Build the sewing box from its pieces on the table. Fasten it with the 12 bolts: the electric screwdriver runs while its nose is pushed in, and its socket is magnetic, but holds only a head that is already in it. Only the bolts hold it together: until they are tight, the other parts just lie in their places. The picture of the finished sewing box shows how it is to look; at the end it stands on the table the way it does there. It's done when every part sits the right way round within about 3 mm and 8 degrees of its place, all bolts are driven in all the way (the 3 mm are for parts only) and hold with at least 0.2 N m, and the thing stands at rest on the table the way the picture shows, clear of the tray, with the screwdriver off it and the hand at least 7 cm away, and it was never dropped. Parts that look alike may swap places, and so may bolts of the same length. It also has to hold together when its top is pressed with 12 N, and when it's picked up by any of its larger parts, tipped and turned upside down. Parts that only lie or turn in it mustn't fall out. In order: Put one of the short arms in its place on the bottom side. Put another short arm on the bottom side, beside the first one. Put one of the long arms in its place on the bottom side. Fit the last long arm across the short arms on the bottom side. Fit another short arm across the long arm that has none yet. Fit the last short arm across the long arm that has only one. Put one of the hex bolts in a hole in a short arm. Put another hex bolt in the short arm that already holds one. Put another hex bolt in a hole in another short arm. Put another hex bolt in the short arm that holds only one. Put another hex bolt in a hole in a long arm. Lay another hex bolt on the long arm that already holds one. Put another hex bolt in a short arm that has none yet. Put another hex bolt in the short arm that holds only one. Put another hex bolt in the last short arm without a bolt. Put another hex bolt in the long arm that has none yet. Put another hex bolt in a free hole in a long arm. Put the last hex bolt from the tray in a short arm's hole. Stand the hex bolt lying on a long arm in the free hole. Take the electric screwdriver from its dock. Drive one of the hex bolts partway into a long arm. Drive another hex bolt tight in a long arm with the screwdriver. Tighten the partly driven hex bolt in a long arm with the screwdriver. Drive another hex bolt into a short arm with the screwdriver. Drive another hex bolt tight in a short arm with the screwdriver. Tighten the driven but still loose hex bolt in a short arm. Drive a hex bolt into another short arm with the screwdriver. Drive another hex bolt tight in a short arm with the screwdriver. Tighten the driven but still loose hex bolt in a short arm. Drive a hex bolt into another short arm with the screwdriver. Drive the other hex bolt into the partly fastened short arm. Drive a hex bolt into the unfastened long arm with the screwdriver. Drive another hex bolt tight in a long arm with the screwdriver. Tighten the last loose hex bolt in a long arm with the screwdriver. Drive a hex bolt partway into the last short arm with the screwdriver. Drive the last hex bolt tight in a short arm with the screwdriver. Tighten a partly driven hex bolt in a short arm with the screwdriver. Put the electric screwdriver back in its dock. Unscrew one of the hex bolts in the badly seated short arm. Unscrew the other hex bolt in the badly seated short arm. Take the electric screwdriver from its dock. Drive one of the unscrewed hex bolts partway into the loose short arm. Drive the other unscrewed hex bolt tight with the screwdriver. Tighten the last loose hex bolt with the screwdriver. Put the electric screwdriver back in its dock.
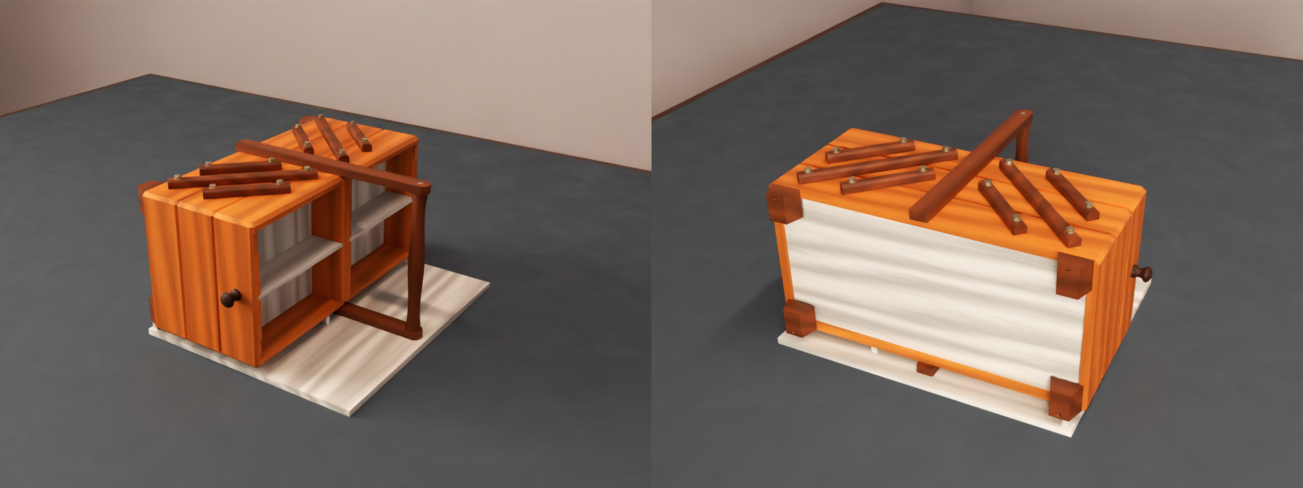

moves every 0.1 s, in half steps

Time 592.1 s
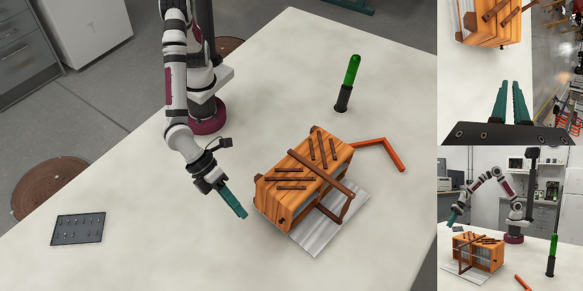C551 R505685346554573457542433439010

R396520479477490526500
R395524485480492527500
R393524491481492528500
R389524496482490530500
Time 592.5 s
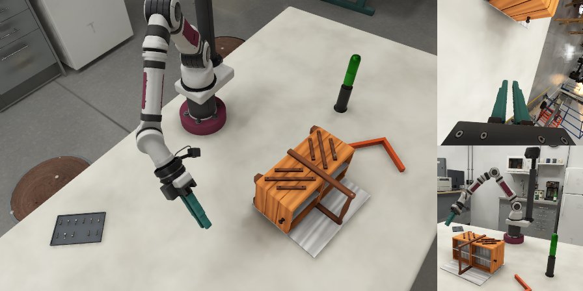C551 R483689342544574449559433455010

R391524500485490531500
R397524501487490529500
R397524505487490529500
R394524510489490530500
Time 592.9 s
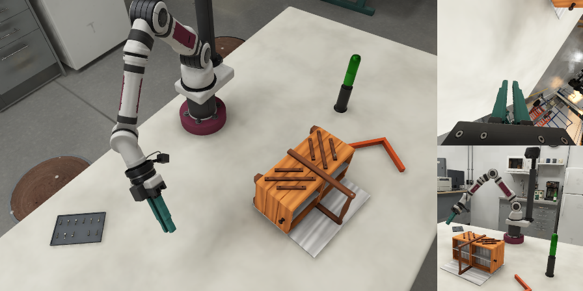C551 R457695342532575443577444469010

R393526516491490531500
R391526520492488530500
R393528526494488529500
R398528529495488531500
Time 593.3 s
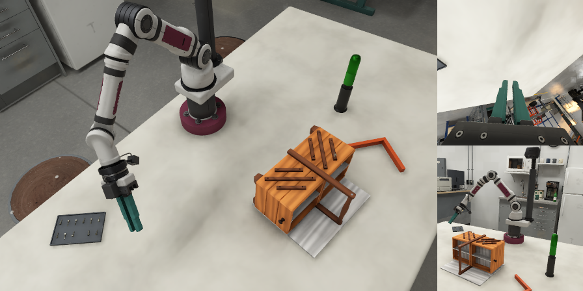C551 R435700346522577440589460480010

R403530533496488532500
R404532535498490531500
R405536539500490527500
R407536545500488527500
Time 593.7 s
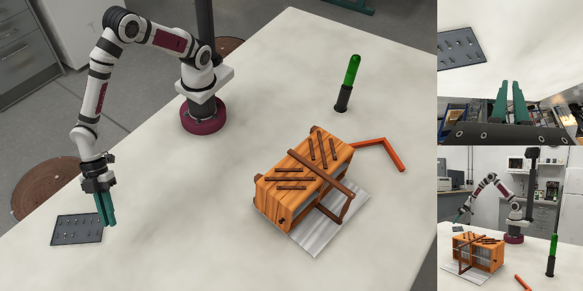C551 R414707353511579440597479490010

R412538549503488528500
R419544549505488524500
R430546543505490521500
R447544536505492516500
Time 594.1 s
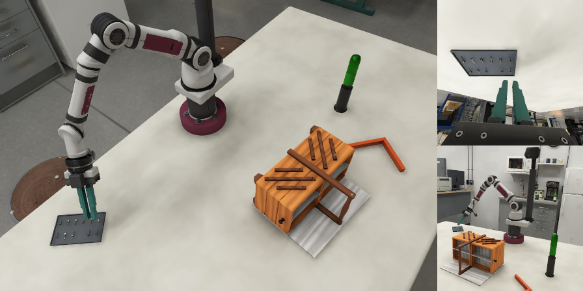C551 R398714362504581442600494498010

R464538526504496509500
R482530516504498505500
R491518509
hold
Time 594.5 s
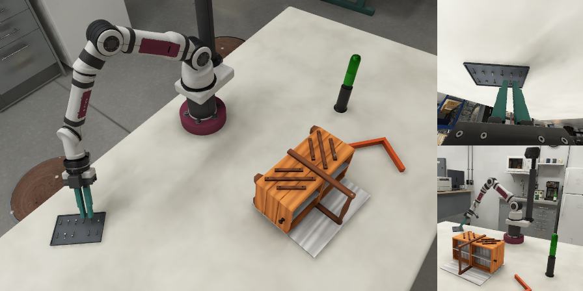C551 R392721367501582443600500502010

hold
hold
hold
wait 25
R502504499
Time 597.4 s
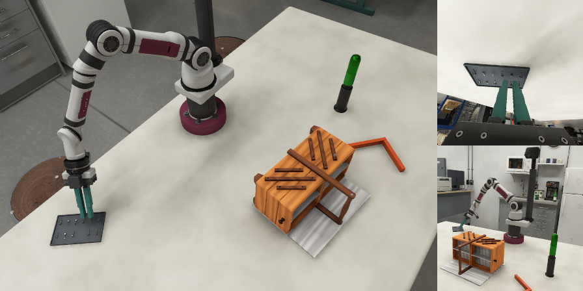C551 R392722367501583444600500501010

R502512499
R502518499500498500500
R503522498500496500500
R505520496
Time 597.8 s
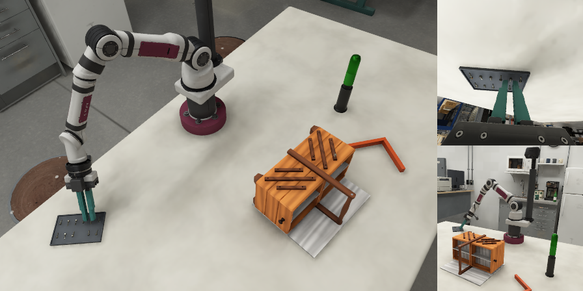C551 R392726367502583444600500503010

R503514498
R502508499
hold
hold
R500500500500500500496
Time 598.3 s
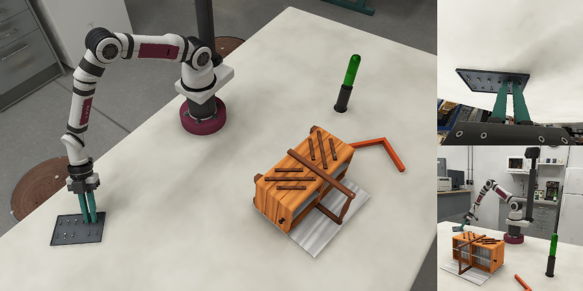C551 R393727367502583444600500503010

hold
hold
hold
R500500500500500500497
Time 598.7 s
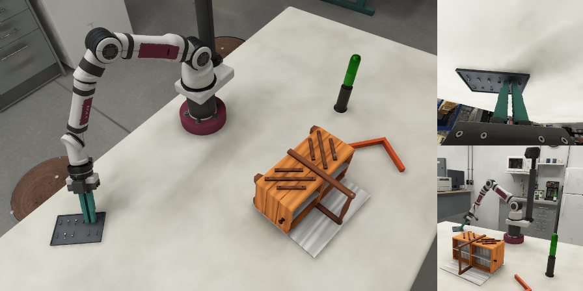C551 R393727367502583444600500503006

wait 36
R500498500
R500496500
R502490499
R502484496
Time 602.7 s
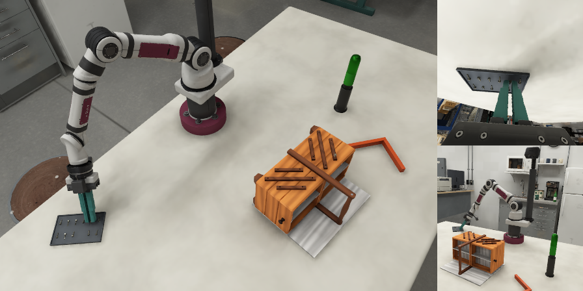C551 R393726366502583444600500503006

R509476491499502498500
R519464482496504495500
R532456469495506494500
R547452456496508488500
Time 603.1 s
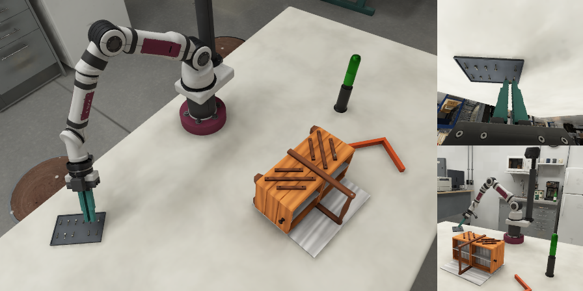C551 R397719362502581442600498500006

R561454448495510484500
R572458446495510479500
R579464448495510479500
R581468449495512476500
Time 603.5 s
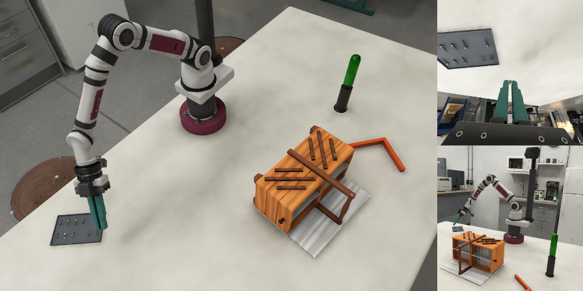C551 R411710351508579439598484493006

R587474450497512475500
R591474452498510474500
R594474456500510476500
R596472463501510474500
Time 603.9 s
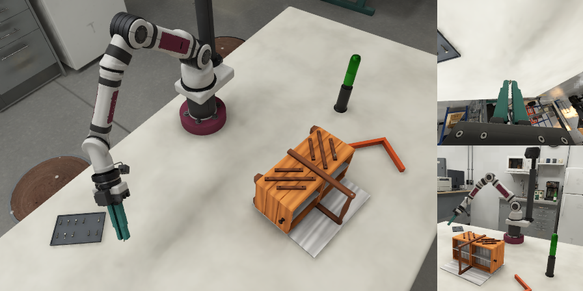C551 R431704341516576438593467484006

R599472466503510473500
R601476472503508473500
R601478479503508473500
R600478482505508472500
